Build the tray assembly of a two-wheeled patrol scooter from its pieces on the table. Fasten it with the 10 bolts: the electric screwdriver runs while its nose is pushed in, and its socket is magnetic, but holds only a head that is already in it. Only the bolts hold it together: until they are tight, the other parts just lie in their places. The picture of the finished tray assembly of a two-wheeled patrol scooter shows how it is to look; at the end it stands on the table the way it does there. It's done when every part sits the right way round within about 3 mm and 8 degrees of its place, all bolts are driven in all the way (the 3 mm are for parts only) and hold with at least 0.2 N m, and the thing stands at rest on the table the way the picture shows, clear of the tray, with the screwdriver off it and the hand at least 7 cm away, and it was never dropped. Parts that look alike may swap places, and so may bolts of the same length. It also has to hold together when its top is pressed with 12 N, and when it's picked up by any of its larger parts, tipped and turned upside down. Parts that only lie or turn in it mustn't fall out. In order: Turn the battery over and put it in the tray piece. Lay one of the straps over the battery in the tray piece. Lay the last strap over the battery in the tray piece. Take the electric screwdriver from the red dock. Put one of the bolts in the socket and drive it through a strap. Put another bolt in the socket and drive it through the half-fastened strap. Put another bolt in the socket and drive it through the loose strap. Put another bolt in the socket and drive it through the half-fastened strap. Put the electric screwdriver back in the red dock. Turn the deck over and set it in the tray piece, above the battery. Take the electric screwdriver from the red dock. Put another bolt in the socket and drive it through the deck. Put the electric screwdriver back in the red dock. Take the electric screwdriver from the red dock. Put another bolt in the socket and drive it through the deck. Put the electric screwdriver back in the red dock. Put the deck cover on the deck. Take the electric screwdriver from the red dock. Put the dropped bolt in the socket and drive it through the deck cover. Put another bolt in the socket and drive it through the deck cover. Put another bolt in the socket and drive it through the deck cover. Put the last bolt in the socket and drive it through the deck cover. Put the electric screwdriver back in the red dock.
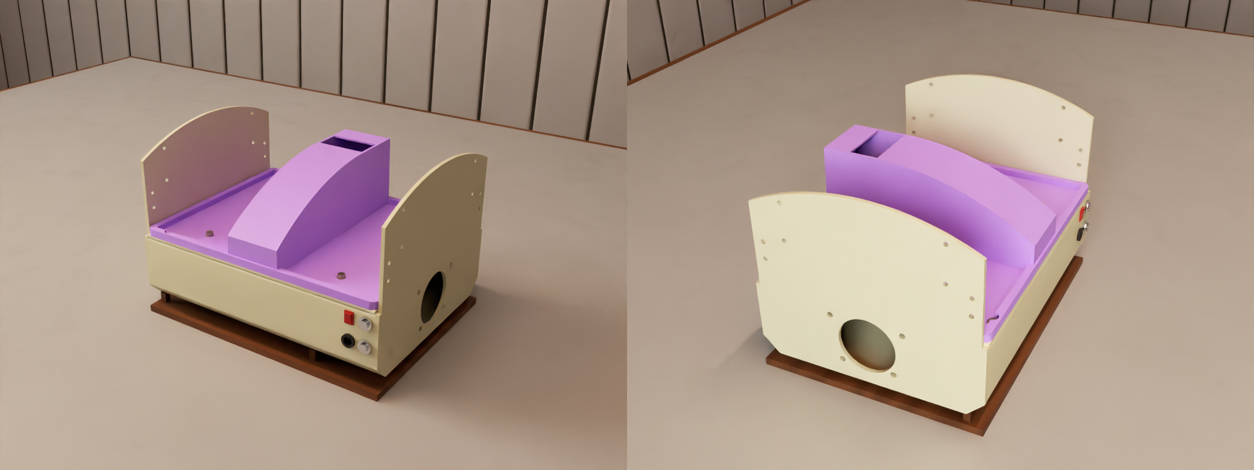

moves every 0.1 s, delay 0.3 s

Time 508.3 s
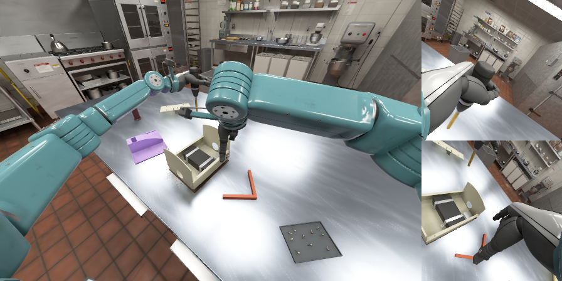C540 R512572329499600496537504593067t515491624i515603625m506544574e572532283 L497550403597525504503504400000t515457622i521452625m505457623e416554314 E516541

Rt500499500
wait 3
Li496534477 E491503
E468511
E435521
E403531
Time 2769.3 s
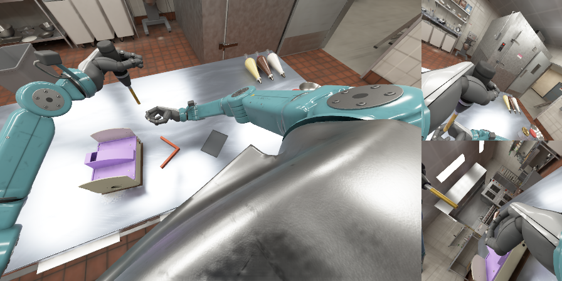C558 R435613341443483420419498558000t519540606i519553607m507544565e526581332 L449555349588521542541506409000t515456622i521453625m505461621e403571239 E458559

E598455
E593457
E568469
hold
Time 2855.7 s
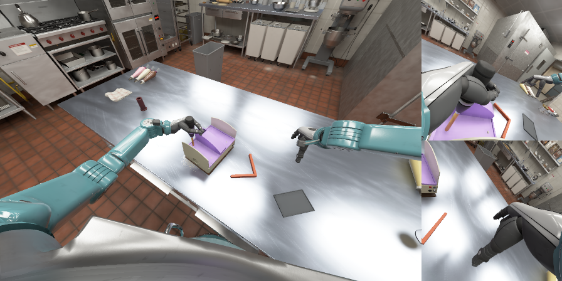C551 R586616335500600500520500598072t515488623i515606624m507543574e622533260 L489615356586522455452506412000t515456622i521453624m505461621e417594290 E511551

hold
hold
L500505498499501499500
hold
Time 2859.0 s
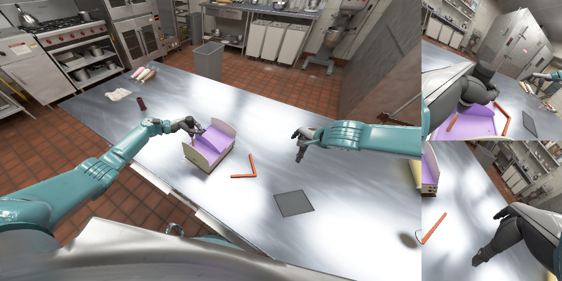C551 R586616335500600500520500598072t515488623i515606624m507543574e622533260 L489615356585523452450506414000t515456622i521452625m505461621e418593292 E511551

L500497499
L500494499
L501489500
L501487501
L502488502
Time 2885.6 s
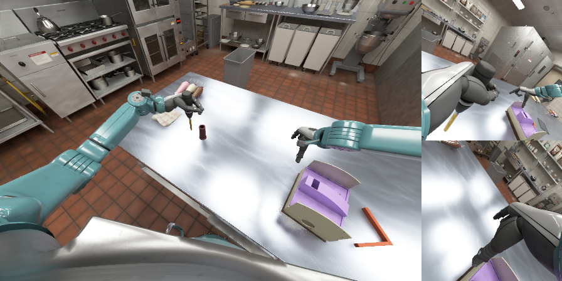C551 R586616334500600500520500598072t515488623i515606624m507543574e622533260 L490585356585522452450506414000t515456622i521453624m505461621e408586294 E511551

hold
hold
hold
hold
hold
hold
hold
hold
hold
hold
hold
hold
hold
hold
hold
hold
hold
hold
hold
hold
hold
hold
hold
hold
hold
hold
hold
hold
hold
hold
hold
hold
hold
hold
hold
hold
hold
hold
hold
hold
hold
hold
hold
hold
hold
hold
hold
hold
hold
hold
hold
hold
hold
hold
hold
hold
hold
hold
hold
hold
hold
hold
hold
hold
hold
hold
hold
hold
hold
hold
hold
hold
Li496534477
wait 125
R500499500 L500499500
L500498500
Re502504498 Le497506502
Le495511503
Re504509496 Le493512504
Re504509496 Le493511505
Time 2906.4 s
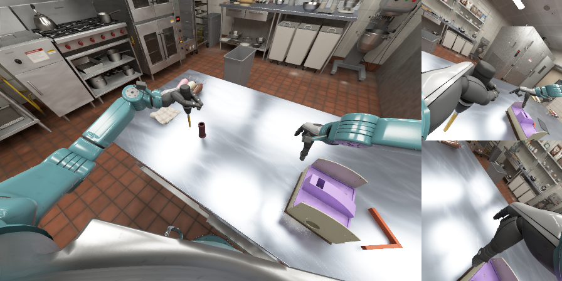C551 R585608332500600500520500598072t515488623i515606624m507543574e623529256 L489577354585523452450506414000t515456622i521453625m505461621e405583293 E511551

R500500500
R500501500
hold
R500501499
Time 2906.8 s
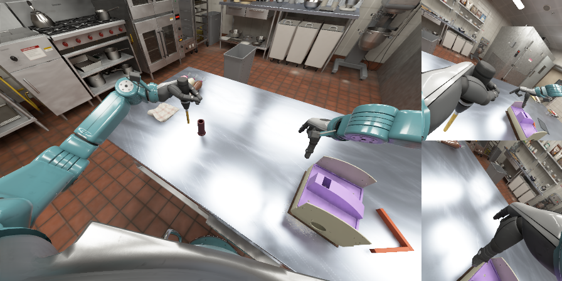C551 R585602330500600500520500598072t515488623i515606624m507543574e624527253 L489570352585523452450506414000t515456622i521453625m505461621e402581293 E511551

hold
hold
hold
hold
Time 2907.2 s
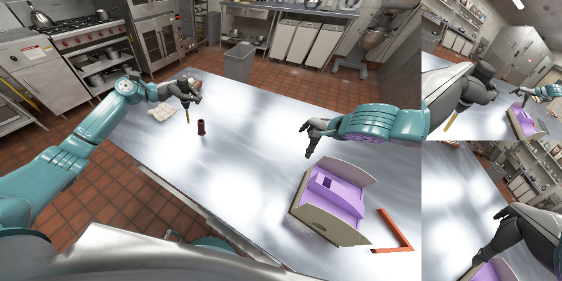C551 R585601330500600500520500598072t515488623i515606624m507543574e624526253 L489570352585522452450506414000t515456622i521453625m505461621e402581293 E511551

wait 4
L501502505500497500500
L502507512500494500500
L504513521501489500500
L507516529501485500500
L508518535500483500500
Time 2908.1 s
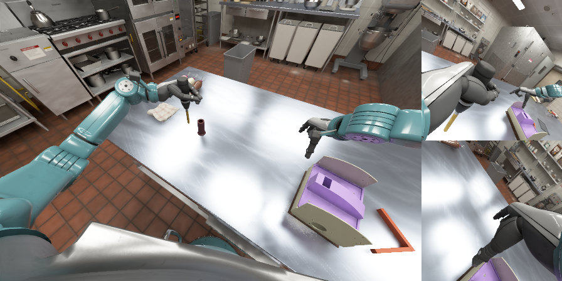C551 R585601330500600500520500598072t515488623i515606624m507543574e624526253 L489570353586522453451506413000t515456622i521453625m505461621e402581293 E511551

L509519539500482500500
L509519539501482500500
L509519537501482500500
L509519536500481500500
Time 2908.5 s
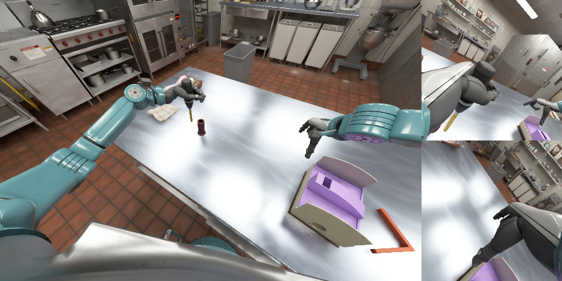C551 R585601330500600500520500598072t515488623i515606624m507543574e624526253 L492577365593521471469506405000t515456622i521453625m505461621e407584294 E511551

L508518536500482500500
L507514531501485501500e517498509
L506510524501488501500
L504505514500492501500
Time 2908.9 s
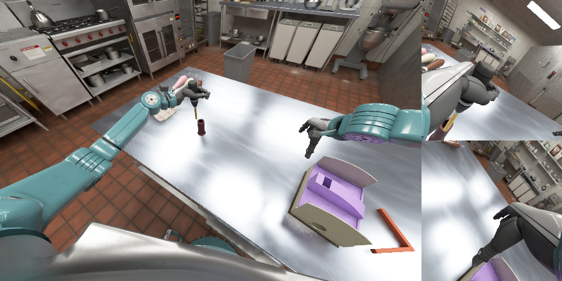C551 R585601330500600500520500598072t515488623i515606624m507543574e624526253 L496585382598520496494506400000t515456622i521453625m505461621e415587296 E511551

L501502506
hold
hold
hold
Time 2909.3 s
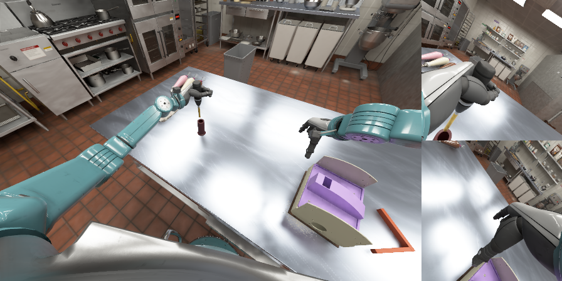C551 R585601330500600500520500598072t515488623i515606624m507543574e624526253 L499590393597520512511506401000t515456622i521453625m505461621e421586299 E511551

hold
hold
hold
hold
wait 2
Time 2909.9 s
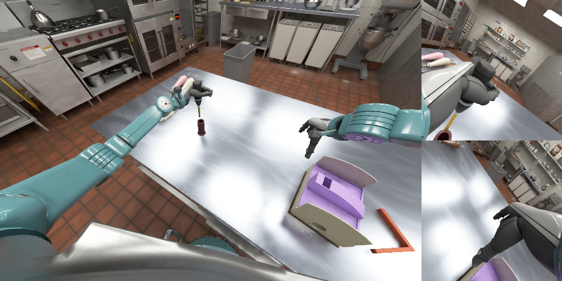C551 R585601330500600500520500598072t515488623i515606624m507543574e624526253 L499590393597521513512506401000t515456622i521453625m505461621e422586299 E511551

L500500500
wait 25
L500500500
L502506498
L504514495
L503523496
L501531500499500501500
L500535502
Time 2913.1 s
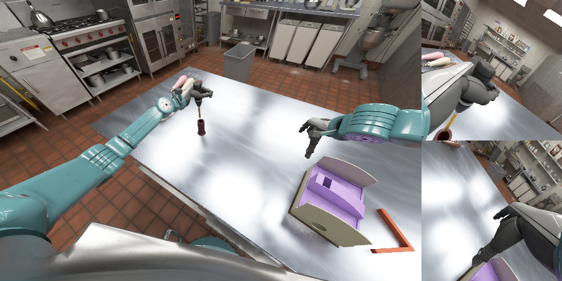C551 R585601330500600500520500598072t515488623i515606624m507543574e624526253 L499592393597521513512506401000t515456622i521453625m505461621e422587299 E511551

L500535502
L500530501
L501525500
L501515500
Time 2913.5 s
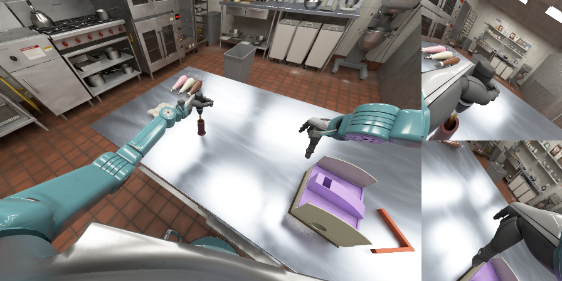C551 R585601330500600500520500598072t515488623i515606624m507543574e624526253 L500603392597521513512506401000t515456622i521453625m505461621e429592296 E511551

hold
hold
L500499500
hold
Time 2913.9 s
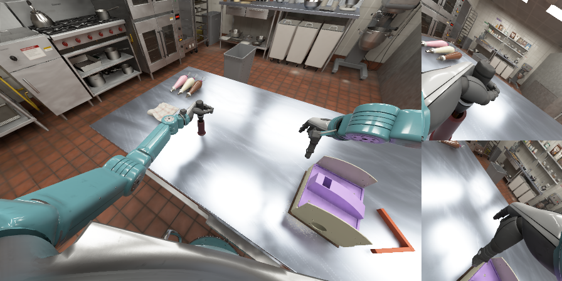C551 R585601330500600500520500598072t515488623i515606624m507543574e624526253 L500614392597521513512506401000t515456622i521453625m505461621e437594295 E511551

hold
hold
L500501500
L500503499
L500505499
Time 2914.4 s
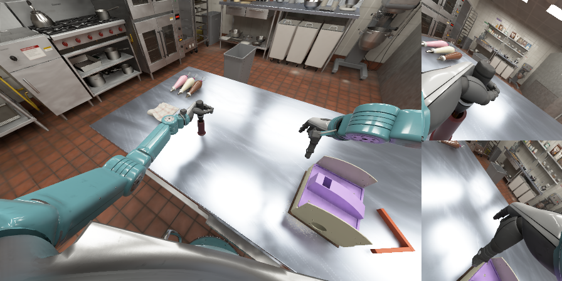C551 R585601330500600500520500598072t515488623i515606624m507543574e624526253 L500614392597521513512506401000t515456622i521453625m505461621e437594295 E511551

L500506499
L500499500
L500499500
hold
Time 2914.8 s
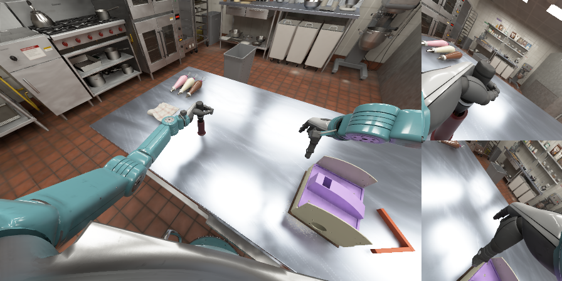C551 R585601330500600500520500598072t515488623i515606624m507543574e624526253 L500615392597521513512506401000t515456622i521453625m505461621e437594294 E511551

hold
hold
hold
hold
hold
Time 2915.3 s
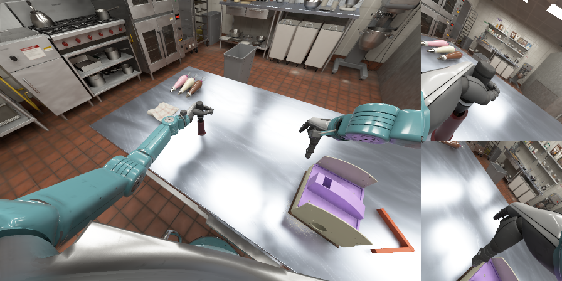C551 R585601330500600500520500598072t515488623i515606624m507543574e624526253 L500615392597521513512506401000t515456622i521453625m505461621e437594294 E511551

Lt512472485i496531479m501506496
L500500500500500500500t506486494i497517491m500503498
Lt500501500i499500500m500499500
L500500500500500500500i500499500
Lt500502500i499500499m500498500
Lt499503500i500501499m500497500
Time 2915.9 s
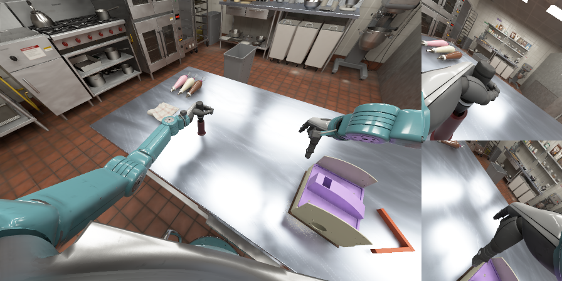C551 R585601330500600500520500598072t515488623i515606624m507543574e624526253 L500615392597521513512506401000t515456622i522452625m505461621e437594294 E511551

Lt499504500i500499499m500496500
Lt499514502i500490499m499483503
Lt499524503i500481499m499478505
Lt498533503i499480500m499476505
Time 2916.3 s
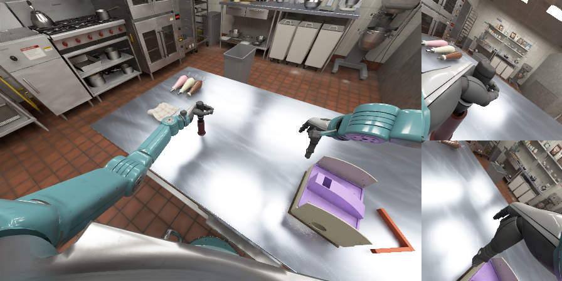C551 R585601330500600500520500598072t515488623i515606624m507543574e624526253 L500615392597520513512506401000t516457621i522448625m505460620e438594294 E511551

Lt500534499i499482501m500480502
Lt500533497i499484501m500478501
Lt500518498i500484500m500479500
Lt501508501i500483500m500479500
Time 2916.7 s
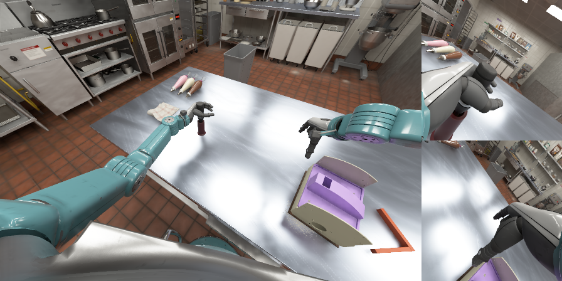C551 R585601330500600500520500598072t515488623i515606624m507543574e624526253 L500615392597521513512506401037t515484624i521429625m504436625e438594294 E511551

Lt501504501i500483500m500480500
Lt500504500m500484500
Li500492499
Lt499500500
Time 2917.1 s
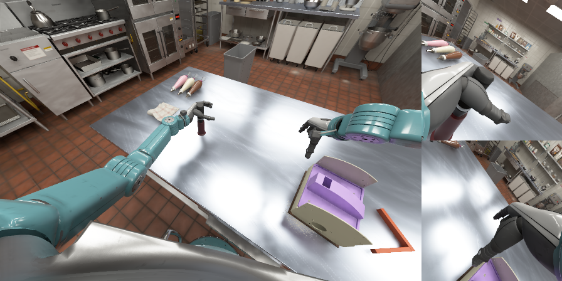C551 R585601330500600500520500598072t515488623i515606624m507543574e624526253 L500615392597521513512506401086t515509624i521407626m504409625e438594294 E511551

hold
hold
Lt500499500
hold
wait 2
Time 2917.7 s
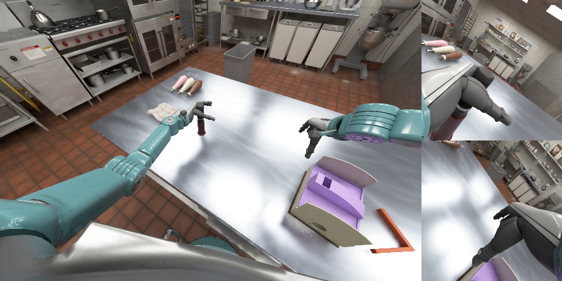C551 R585601330500600500520500598072t515488623i515606624m507543574e624526253 L500615392597521513512506401096t515511623i521396625m504396625e438594294 E511551

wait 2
L498500500
L491499499
L483498498
L474497498
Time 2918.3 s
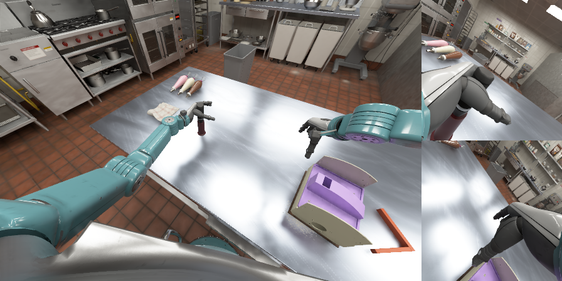C551 R585601330500600500520500598072t515488623i515606624m507543574e624526253 L500615392597521513512506401096t515510623i521396625m504396625e438594294 E511551

L467496498
L463495498
L462494497
L464492497
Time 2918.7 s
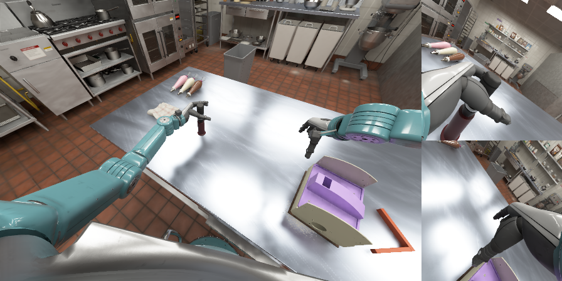C551 R585601330500600500520500598072t515488623i515606624m507543574e624526253 L493615392597521513512506401096t515510623i521396625m504396625e433595293 E511551

L470488497
L481477499
L491468500e476490500
L496470500
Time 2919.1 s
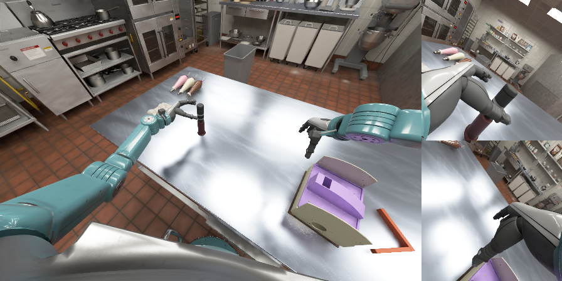C551 R585601330500600500520500598072t515488623i515606624m507543574e624526253 L477612391597521513512506401096t515510623i521396625m504396625e422595290 E511551

L498478500
L500488500
hold
hold
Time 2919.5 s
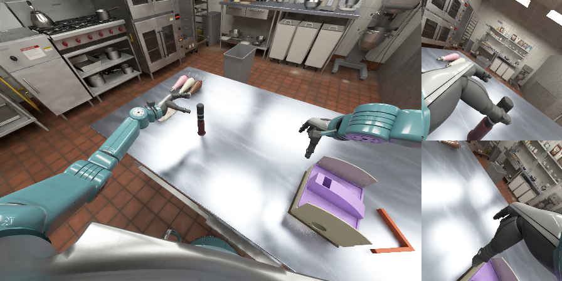C551 R585601330500600500520500598072t515488623i515606624m507543574e624526253 L472601390597521513512506401096t515510623i521396625m504396625e413592290 E511551

hold
hold
hold
hold
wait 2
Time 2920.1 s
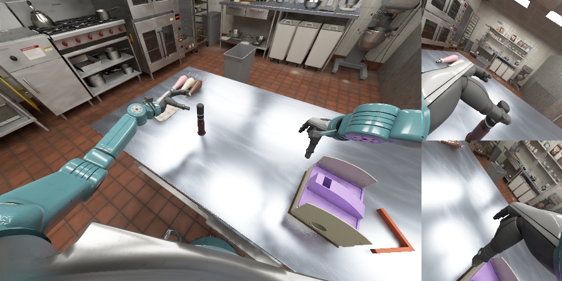C551 R585601330500600500520500598072t515488623i515606624m507543574e624526253 L472598390597521513512506401096t515510623i521396625m504396625e411591290 E511551

hold
R501498506
R503494515
R505491525
R506489532
R506488534
R506487533e486493519
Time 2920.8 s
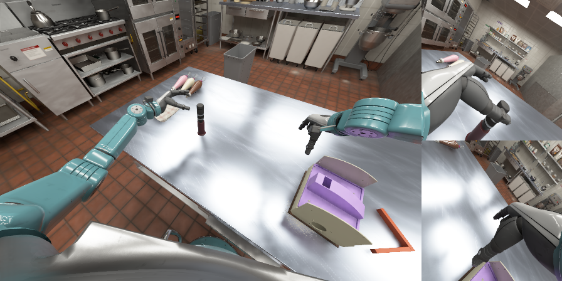C551 R586599334500600500520500598072t515488623i515606624m507543574e623526254 L472598390597521513512506401096t515510623i521396625m504396625e411591290 E511551

R506489527
R505492520
R503497511
R501498505
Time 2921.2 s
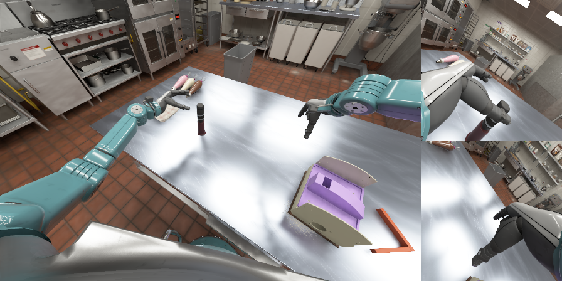C551 R589595348500600500520500598072t515488623i515606624m507543574e618524262 L472598390597521513512506401096t515510623i521396625m504396625e412591290 E511551

hold
hold
hold
hold
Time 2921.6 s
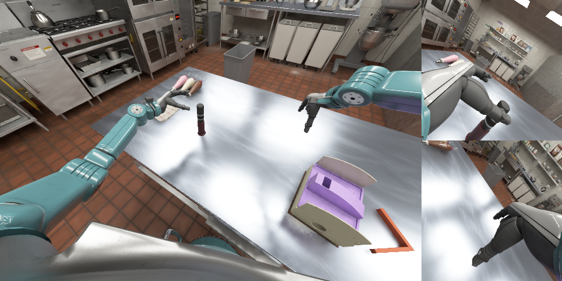C551 R590593353500600500520500598072t515488623i515606624m507543574e615524265 L472598390597521513512506401096t515510623i521396625m504396625e412591290 E511551

hold
hold
hold
hold
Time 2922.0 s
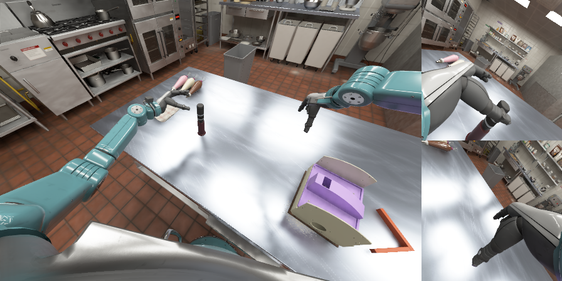C551 R590593353500600500520500598072t515488623i515606624m507543574e615524265 L472598390597521513512506401096t515510623i521396625m504396625e412591290 E511551

hold
hold
hold
hold
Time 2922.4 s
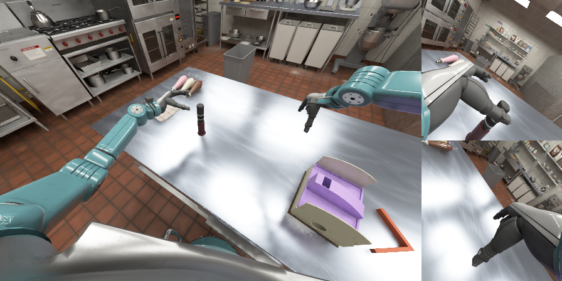C551 R590593353500600500520500598072t515488623i515606624m507543574e615524265 L472598390597521513512506401096t515510623i521396625m504396625e412591290 E511551

done
